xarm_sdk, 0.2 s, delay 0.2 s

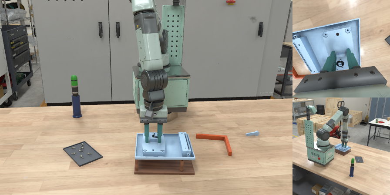R 408 -89 92, 0 1 -100, -12 -99 -1, 34. Camera 1257 -218 573, -93 11 -35, 11 99 1
arm.set_servo_cartesian([407.6, -88.6, 92.0, -179.6, -0.2, -6.9])
arm.set_gripper_position(310)

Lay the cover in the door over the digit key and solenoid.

arm.set_servo_cartesian([407.7, -88.2, 88.9, -179.3, -0.1, -6.9])
arm.set_gripper_position(360)
